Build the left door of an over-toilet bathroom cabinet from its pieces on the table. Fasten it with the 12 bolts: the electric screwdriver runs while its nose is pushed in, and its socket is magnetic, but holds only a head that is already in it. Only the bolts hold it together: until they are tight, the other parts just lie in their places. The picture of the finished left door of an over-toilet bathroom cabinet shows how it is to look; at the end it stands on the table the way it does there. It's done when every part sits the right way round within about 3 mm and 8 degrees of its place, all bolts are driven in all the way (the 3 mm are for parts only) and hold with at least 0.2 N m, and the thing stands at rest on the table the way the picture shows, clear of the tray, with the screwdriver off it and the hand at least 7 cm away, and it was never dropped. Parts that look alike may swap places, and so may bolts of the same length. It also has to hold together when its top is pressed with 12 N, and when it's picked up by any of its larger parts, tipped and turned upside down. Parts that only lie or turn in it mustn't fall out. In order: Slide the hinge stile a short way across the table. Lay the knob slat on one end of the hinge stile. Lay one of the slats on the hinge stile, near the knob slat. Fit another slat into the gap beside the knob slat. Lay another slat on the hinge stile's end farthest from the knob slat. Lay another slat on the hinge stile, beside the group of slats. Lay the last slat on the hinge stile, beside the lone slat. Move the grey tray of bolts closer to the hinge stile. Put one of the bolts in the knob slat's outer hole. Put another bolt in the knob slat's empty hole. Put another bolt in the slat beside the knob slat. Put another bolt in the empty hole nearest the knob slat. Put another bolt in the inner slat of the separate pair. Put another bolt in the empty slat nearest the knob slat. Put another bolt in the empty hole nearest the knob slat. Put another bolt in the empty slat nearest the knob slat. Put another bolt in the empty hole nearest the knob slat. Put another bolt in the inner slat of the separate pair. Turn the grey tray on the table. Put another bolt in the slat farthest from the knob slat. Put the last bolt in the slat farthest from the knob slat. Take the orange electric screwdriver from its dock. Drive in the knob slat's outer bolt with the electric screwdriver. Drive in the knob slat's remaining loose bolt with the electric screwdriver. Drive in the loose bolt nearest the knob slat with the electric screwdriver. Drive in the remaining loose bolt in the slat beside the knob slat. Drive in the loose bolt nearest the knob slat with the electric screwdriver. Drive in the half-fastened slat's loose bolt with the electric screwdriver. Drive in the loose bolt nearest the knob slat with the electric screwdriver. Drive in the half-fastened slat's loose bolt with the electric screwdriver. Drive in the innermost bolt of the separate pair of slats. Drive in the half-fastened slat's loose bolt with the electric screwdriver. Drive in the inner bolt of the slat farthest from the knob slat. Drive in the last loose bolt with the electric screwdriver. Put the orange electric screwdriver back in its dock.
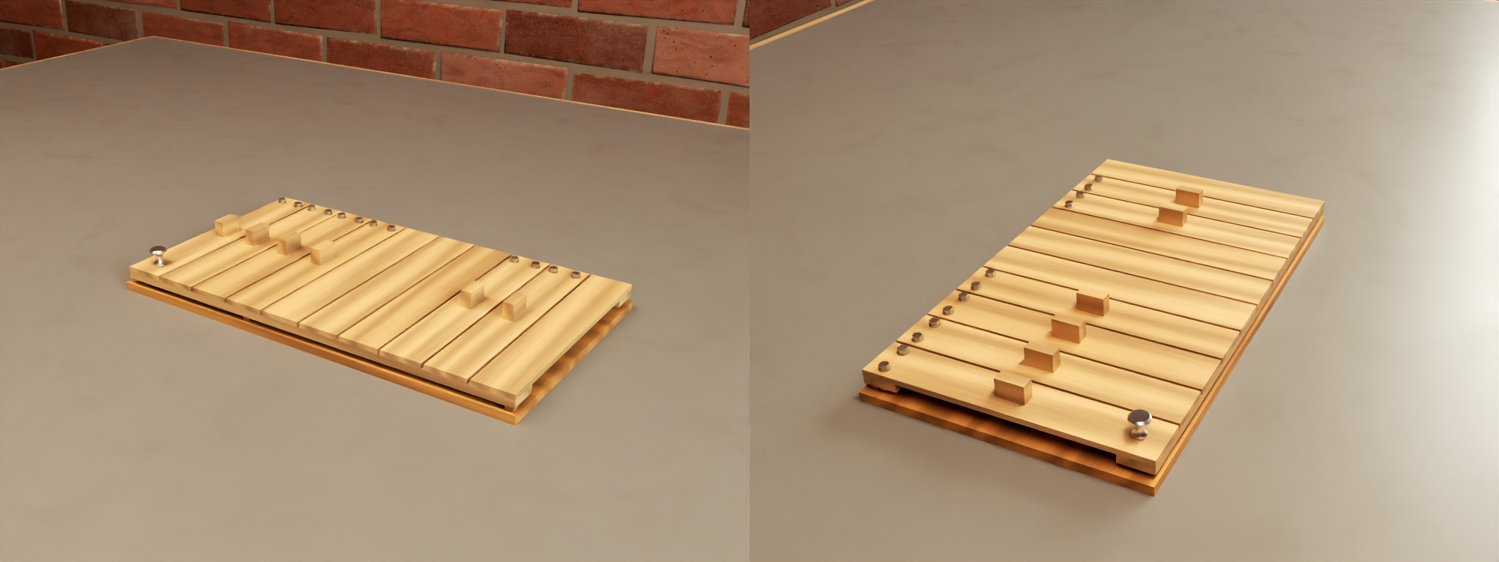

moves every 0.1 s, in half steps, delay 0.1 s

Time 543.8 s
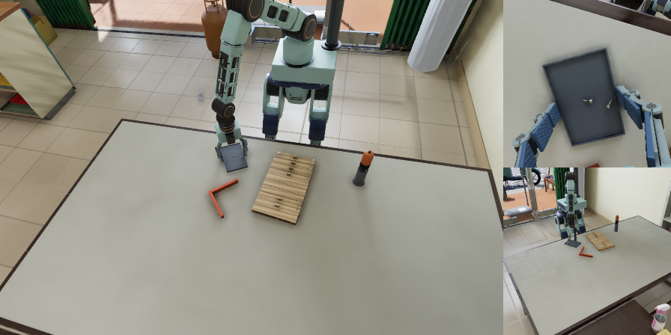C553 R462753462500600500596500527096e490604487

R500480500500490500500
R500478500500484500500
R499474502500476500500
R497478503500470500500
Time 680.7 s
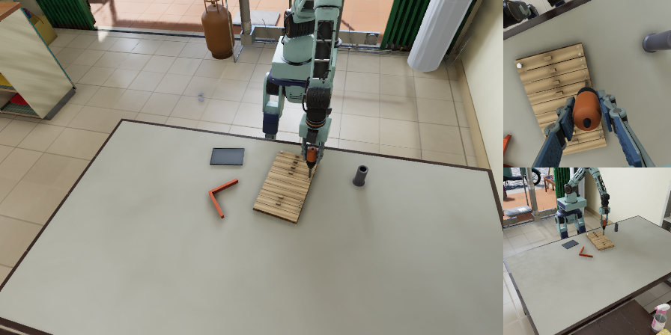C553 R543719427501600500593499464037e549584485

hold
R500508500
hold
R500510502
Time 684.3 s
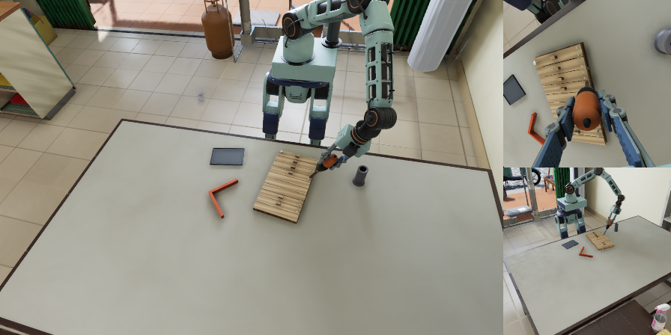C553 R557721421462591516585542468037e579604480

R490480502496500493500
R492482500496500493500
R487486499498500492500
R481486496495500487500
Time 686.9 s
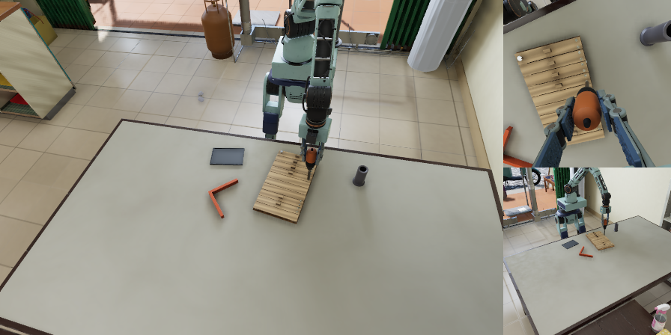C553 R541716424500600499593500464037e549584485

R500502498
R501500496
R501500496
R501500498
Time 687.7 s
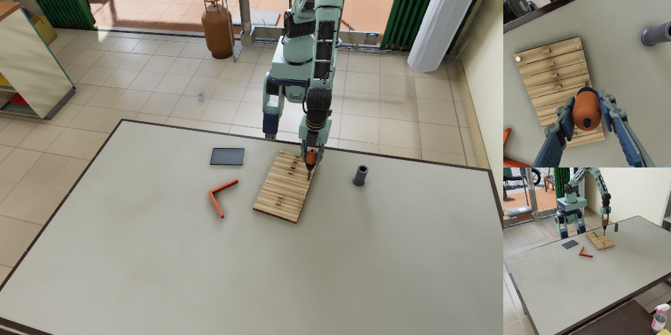C553 R541717423500600499593500464037e549585485

hold
hold
hold
hold
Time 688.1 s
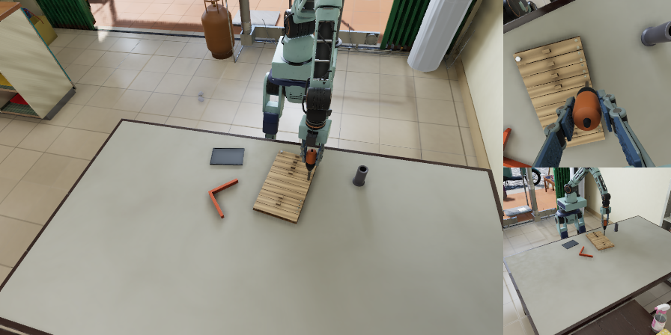C553 R541717423500600499593500464037e549585485

R500502500
R500504500
R500506500
R500508500
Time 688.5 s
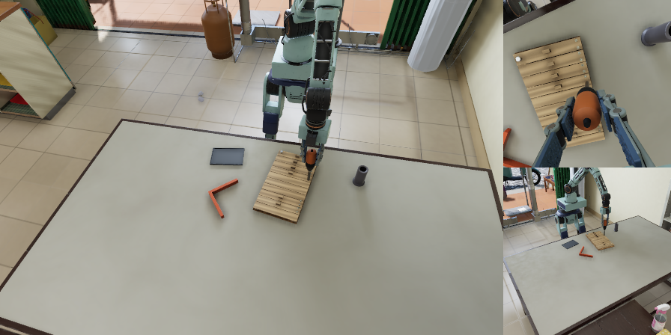C553 R541717423500600499593499464037e549585484

hold
R500506500
R500508500
hold
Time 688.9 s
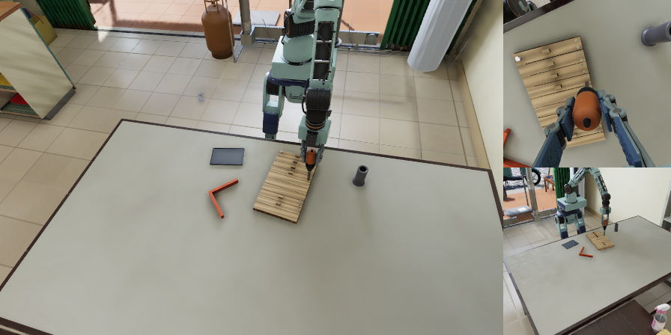C553 R541718423500600499593499464037e549585484

hold
hold
R500508500
hold
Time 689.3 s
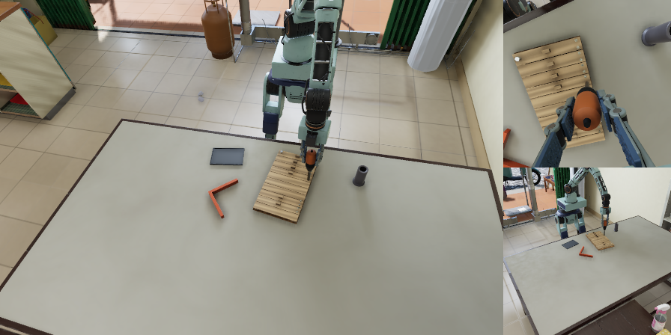C553 R541718423501600499593499464037e549585484

hold
R502508500
hold
hold
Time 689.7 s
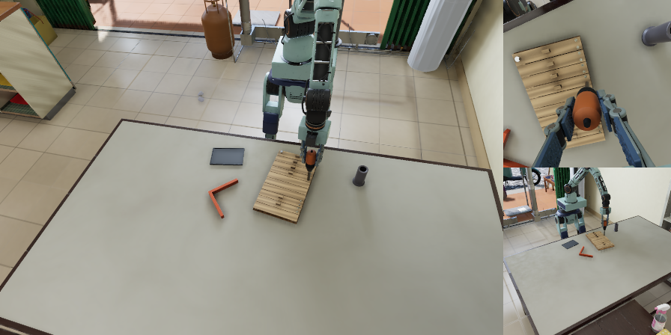C553 R541718423500600500593499464037e549585484

hold
R500508500
hold
hold
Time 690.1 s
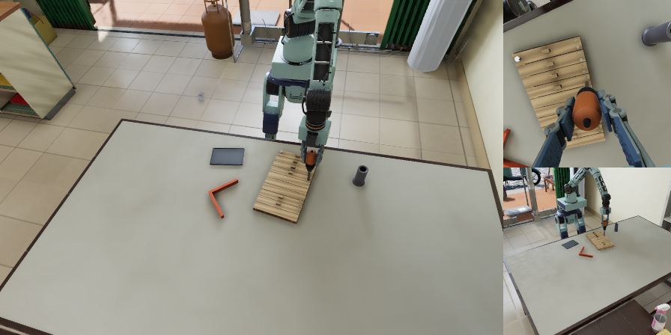C553 R541718423500600500593499464037e549585484

hold
R500508500
hold
hold
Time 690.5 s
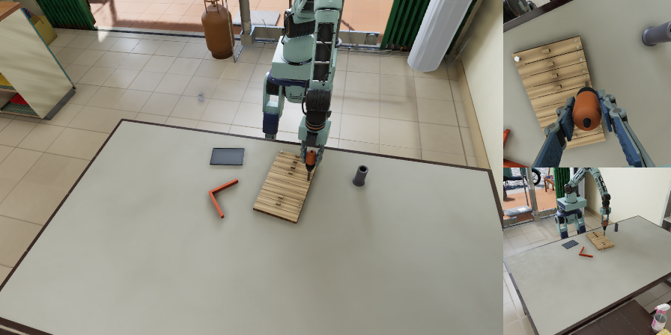C553 R541718423500600500593499464037e549586484

R502508500
hold
hold
R500508500
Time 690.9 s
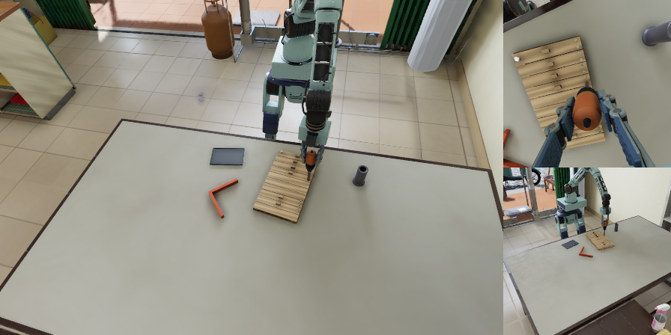C553 R541719423500600500593500464037e549586484

hold
hold
R500510500
hold
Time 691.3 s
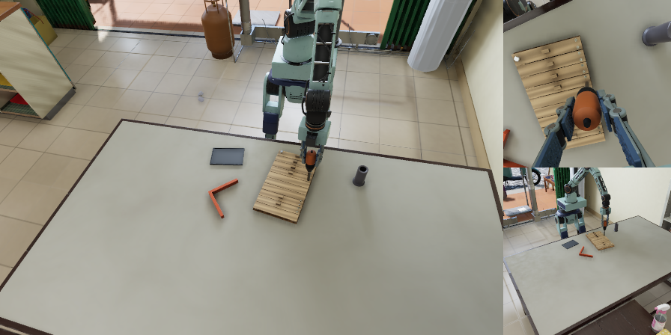C553 R541719423500600500593499464037e549586483

R500508500
hold
hold
hold
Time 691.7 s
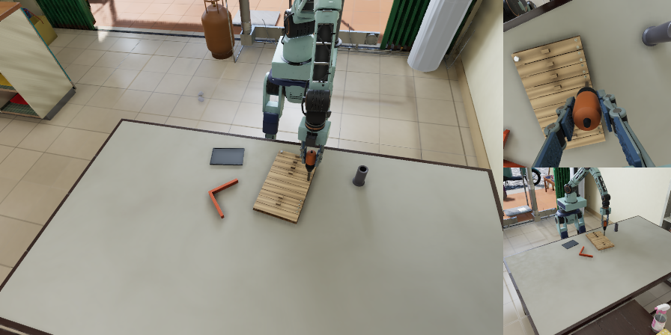C553 R541719423501600500593499464037e549586483

R502508500
hold
hold
R500508500
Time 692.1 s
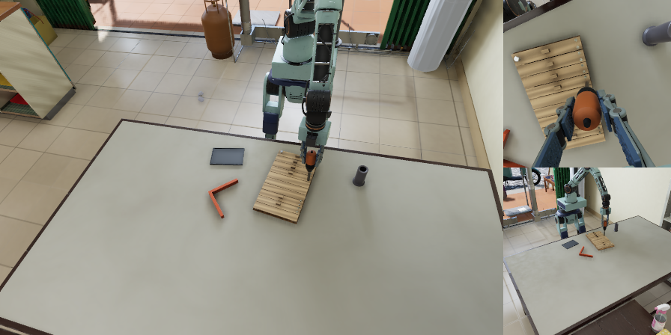C553 R541719423500600500593500464037e549586483

R500510500
hold
hold
hold
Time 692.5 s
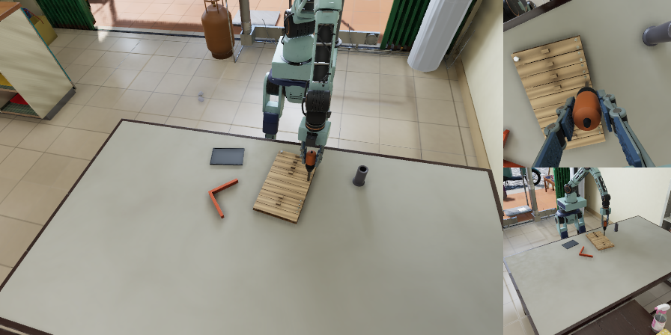C553 R541719423500600500593499464037e549586483

hold
hold
hold
hold
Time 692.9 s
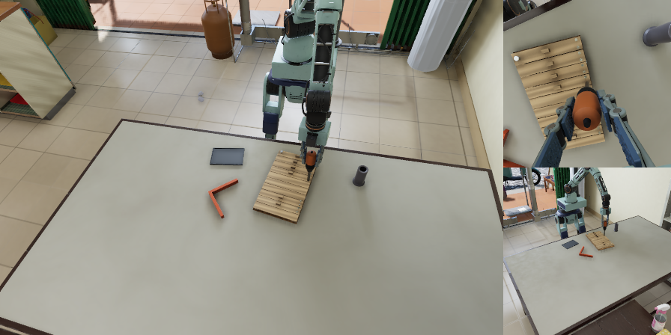C553 R541719423500600500593499464037e549586483

hold
hold
hold
R502504500
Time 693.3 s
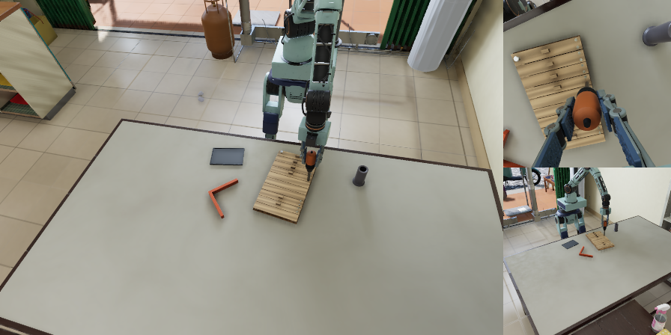C553 R541719423500600500593499464037e549586483

R508494498501500504500
R517492494505500511500
R526500490506500517500
R534502486509500521500
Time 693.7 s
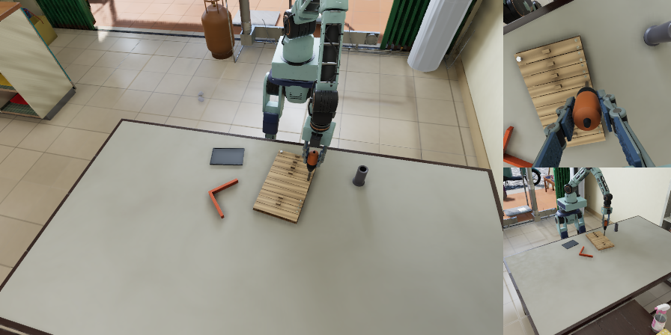C553 R543718422494600502593507464037e553587483

R536504486509500522500
R536504486507500523500
R534506488507500523500
R530508489507500523500
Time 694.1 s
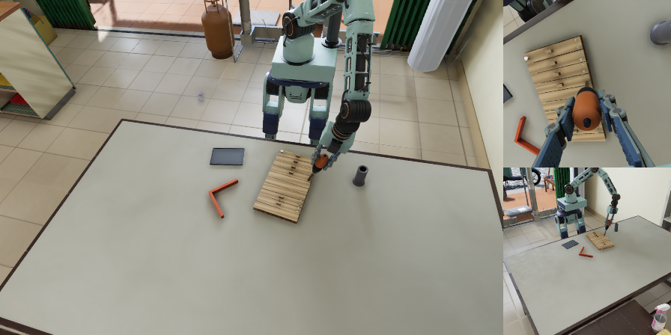C553 R552720419472595512589530465037e571598479

R524510490506498519500
R517508492505498511500
R509504496501500506500
R502496500
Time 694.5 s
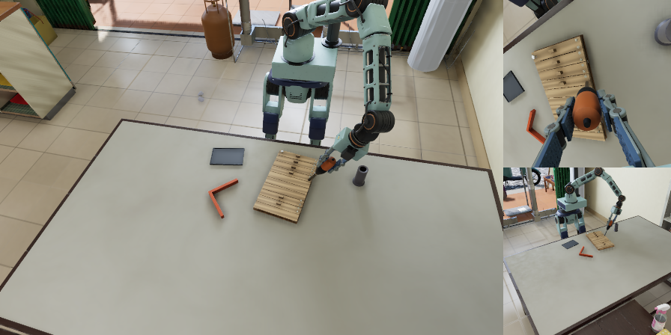C553 R555721418461590516584543467037e578607477

R495486503496500493500
R490476502496500491500
R492474502499500494500
R489478490499500494500
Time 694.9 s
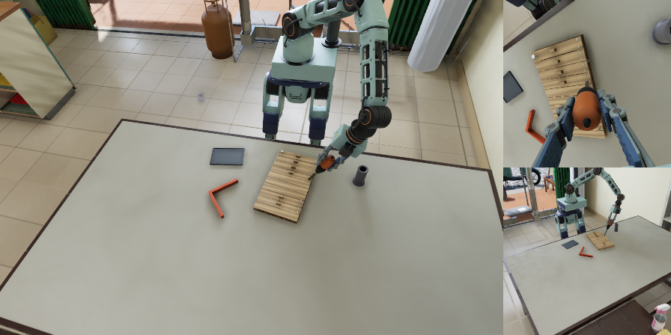C553 R554718418465593514586538466037e576602479

R469478472495500487500
R446476453491500478500
R428478439489500470500
R423486432486500466500
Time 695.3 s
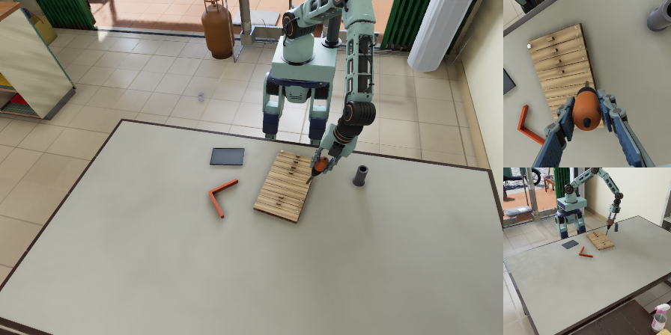C553 R546713411477597509590525465037e567598478

R421494432486500466500
R436500445488500474500
R461506466492500483500
R489506486496500493500
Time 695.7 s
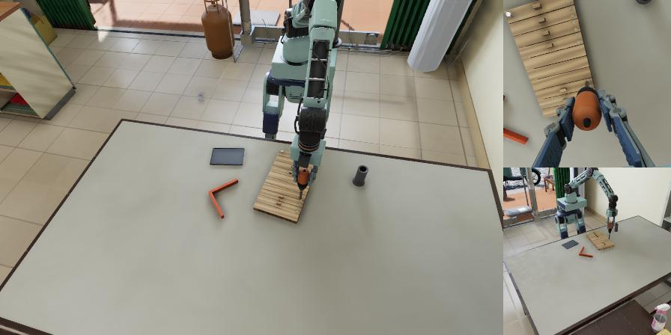C553 R530713397500600500593500464037e543599471

R499504496
hold
hold
hold
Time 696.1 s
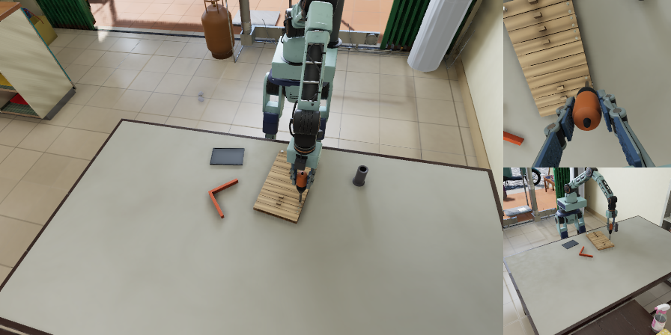C553 R530714396501600500593499464037e543600471

hold
hold
hold
hold
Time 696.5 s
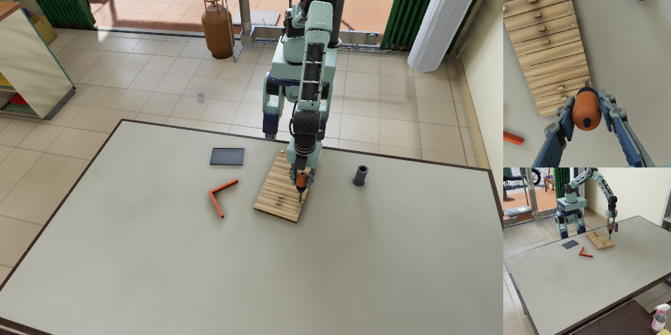C553 R530714396501600500593499464037e543600471

hold
hold
hold
hold
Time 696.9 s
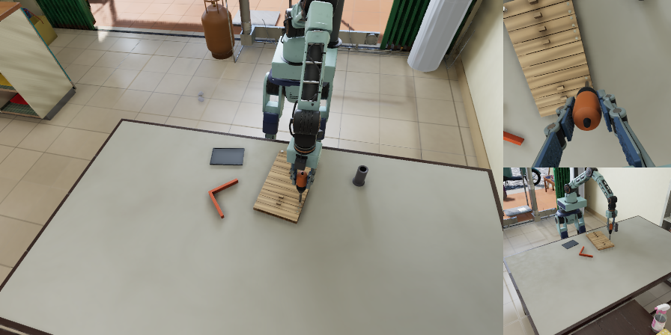C553 R530714396501600500593499464037e543600471

hold
hold
hold
hold
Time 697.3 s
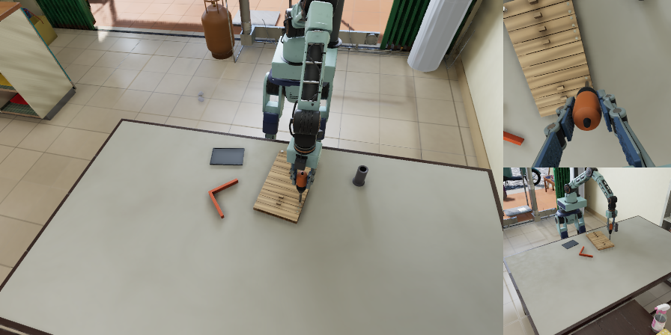C553 R530714396501600500593499464037e543600471

hold
hold
hold
hold
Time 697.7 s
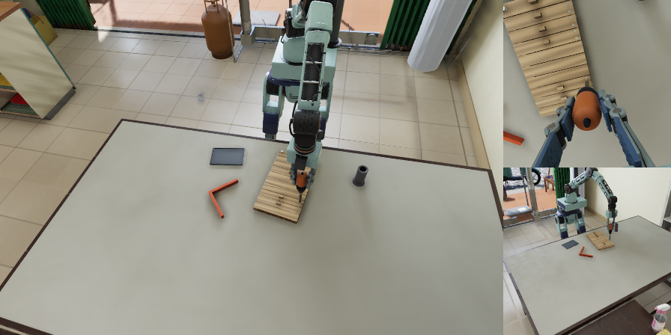C553 R530714396501600500593499464037e543600471

hold
hold
hold
hold
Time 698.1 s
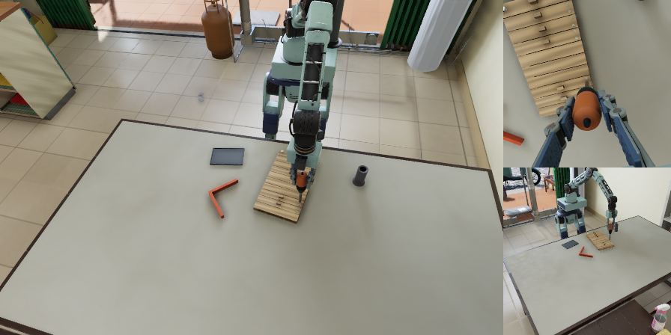C553 R530714396501600500593499464037e543600471

hold
hold
hold
hold
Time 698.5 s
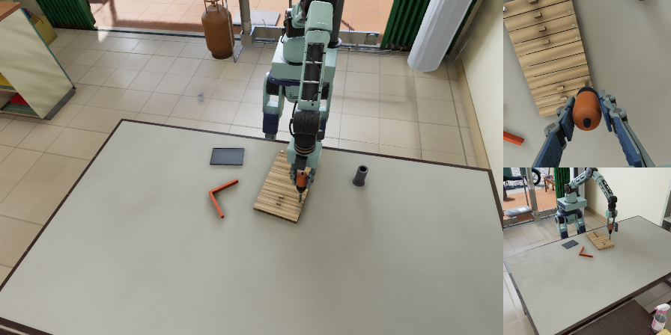C553 R530714396501600500593499464037e543600471

hold
hold
hold
hold
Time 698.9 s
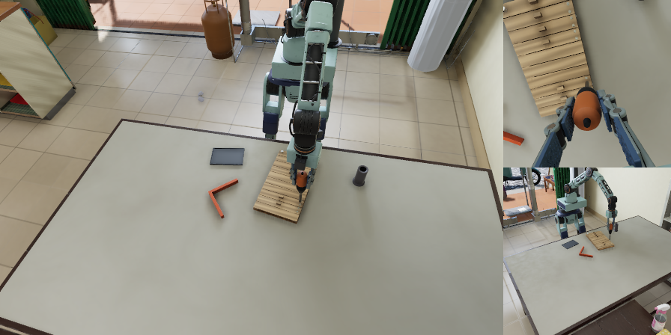C553 R530714396501600500593499464037e543600471

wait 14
R503500503
R507504513
R508508519
R505508511
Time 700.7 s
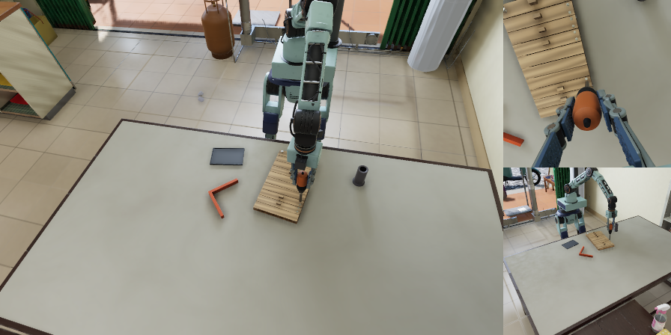C553 R531715397501600500593499464037e543599471

R502506501
R501504498
R501502496
R501500496
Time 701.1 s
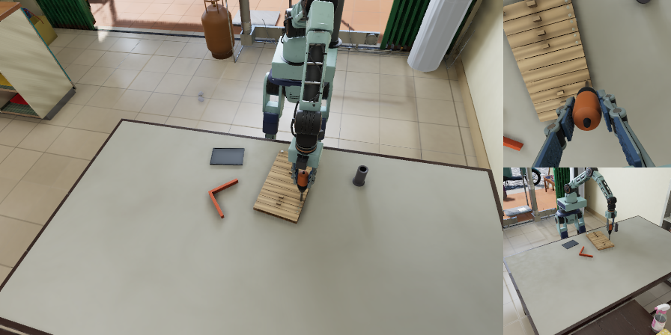C553 R531717399501600500593499464037e543599471

R501500496
R500500500
R500498502
hold
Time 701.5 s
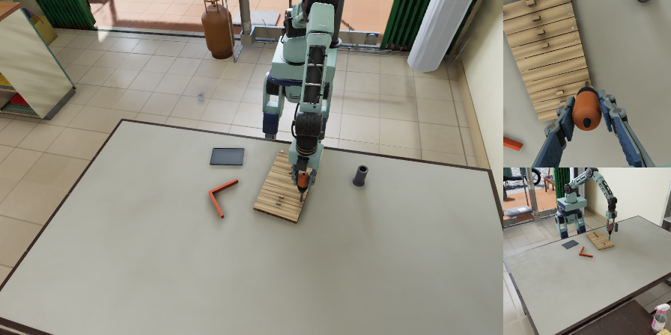C553 R531717398500600501593500464037e544600470

hold
hold
hold
hold
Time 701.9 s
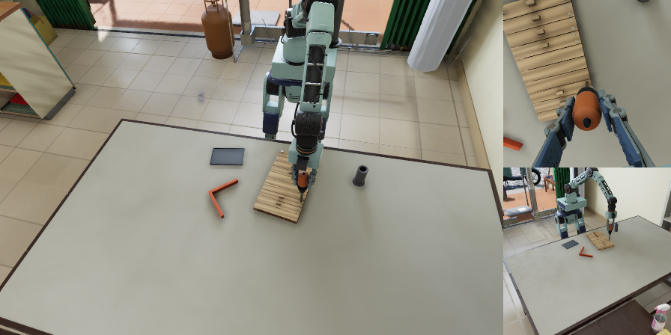C553 R531717398501600500593500464037e544600471

hold
R500502500
R500508500
R500510500
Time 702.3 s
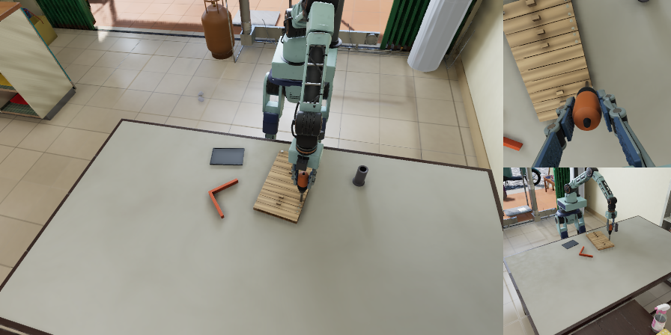C553 R531717398500600500593500464037e544600470

R500510500498500499500
hold
R502508500
R502510500
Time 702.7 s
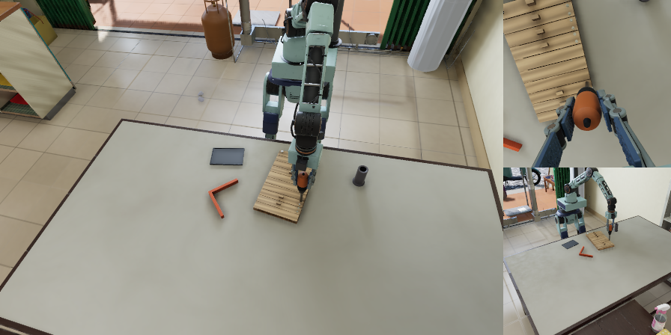C553 R531718398501600500593499464037e543600470

hold
hold
hold
R502510500
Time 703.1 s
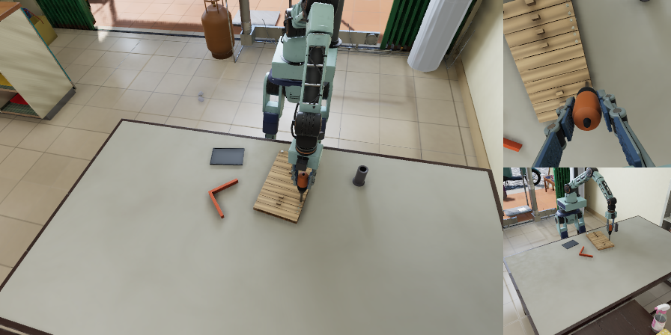C553 R531718398501600500593499464037e543600470

hold
hold
hold
hold
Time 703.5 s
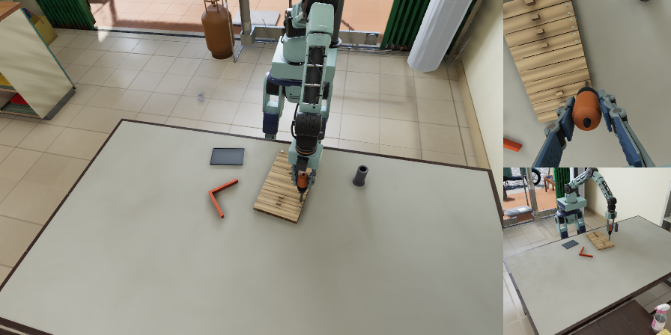C553 R531718398501600500593499464037e544600470

hold
R502510500
hold
hold
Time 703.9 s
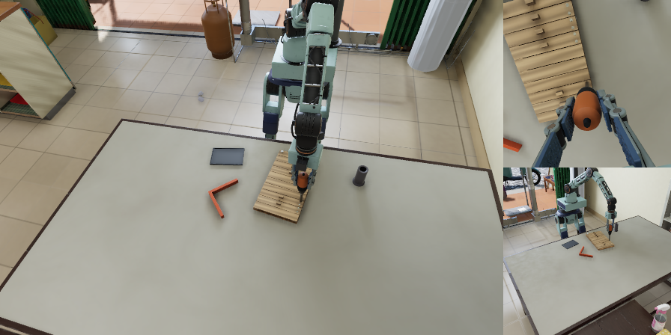C553 R531718399500600500593499464037e544600470

hold
hold
R500510498
hold
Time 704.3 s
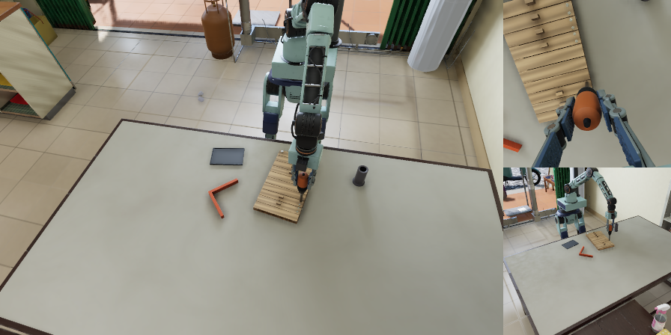C553 R531718399500600500593499464037e544600470

hold
R502510500
hold
hold
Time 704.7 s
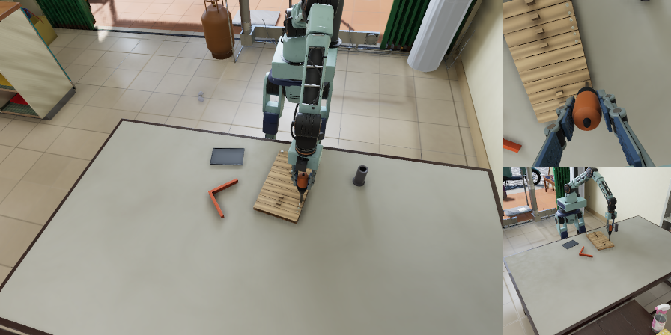C553 R531719398501600500593499464037e543601470

hold
hold
hold
R502510500
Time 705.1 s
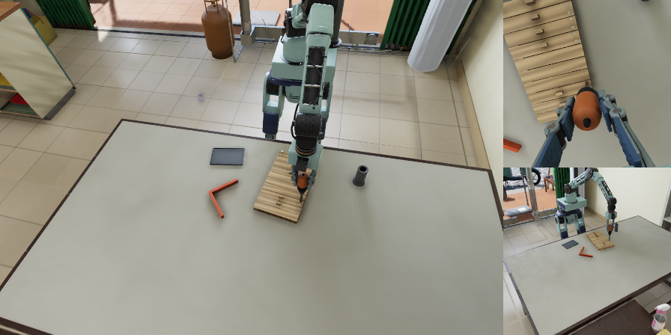C553 R531719398501600500593499464037e543601470

hold
hold
hold
hold
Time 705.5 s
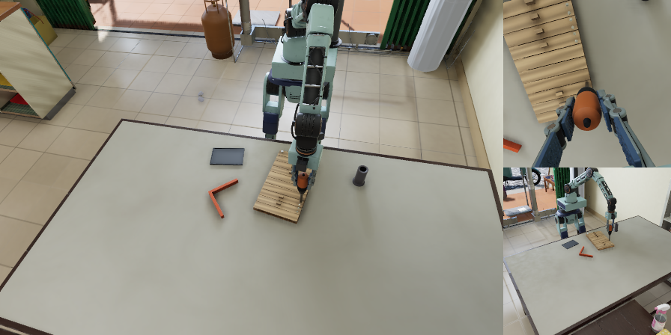C553 R531719398500600500593499464037e544601470

R500510500
hold
hold
R501510498
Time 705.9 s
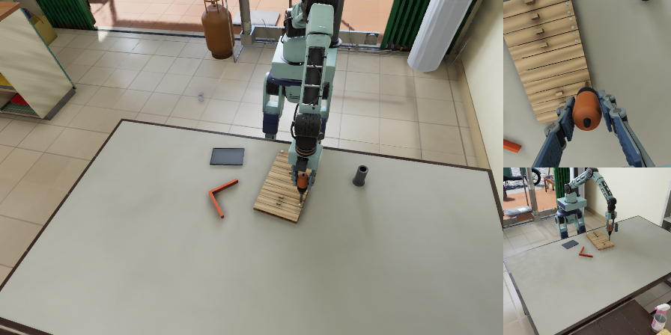C553 R531719399501600499593499464037e543600470

hold
hold
hold
hold
